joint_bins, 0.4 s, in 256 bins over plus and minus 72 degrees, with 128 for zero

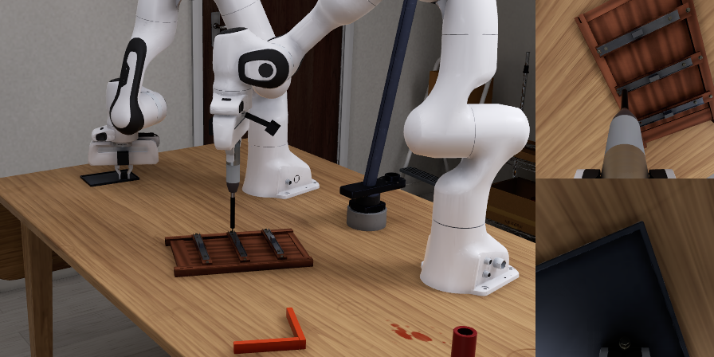R joints -30 24 -9 148 25 9 -126, 364 -653 15, 0 0 -100, -89 45 0, 2. L joints -61 -10 116 130 12 47 1, 357 -69 224, -1 1 -100, 71 70 0, 32. Camera 1359 1529 774, -54 -78 -31, -83 56 2

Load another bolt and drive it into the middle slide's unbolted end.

128 128 128 128 128 128 128 0 128 127 128 128 129 128 127 0
